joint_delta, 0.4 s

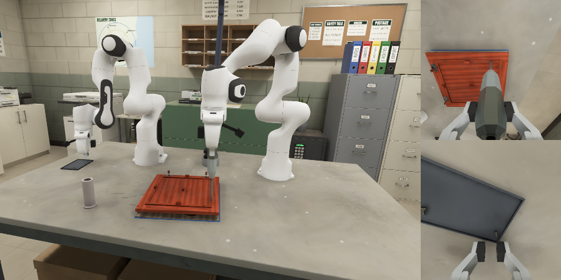R joints -111 14 27 162 -48 9 -156, 161 -683 46, 0 -1 -100, -88 -47 1, 15. L joints 0 -2 31 136 2 46 -50, 482 103 241, 0 0 -100, 98 17 0, 34. Camera 1290 263 494, -95 -20 -25, -21 98 3

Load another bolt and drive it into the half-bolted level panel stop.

R434513556490467520234500 L500501500501499498500466
